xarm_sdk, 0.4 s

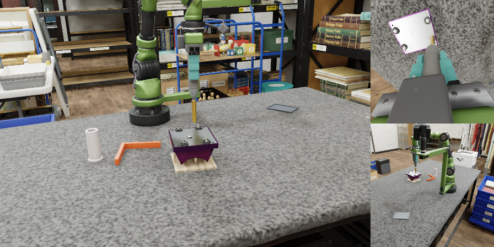R 389 59 257, -1 -3 -100, -96 27 0, 31. Camera 1345 -289 467, -89 29 -34, 33 94 -4
arm.set_servo_cartesian([388.8, 58.6, 257.2, 179.8, -1.6, -105.4])
arm.set_gripper_position(280)

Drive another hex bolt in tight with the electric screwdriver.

arm.set_servo_cartesian([389.1, 61.5, 256.4, 179.8, -1.5, -105.4])
arm.set_gripper_position(0)
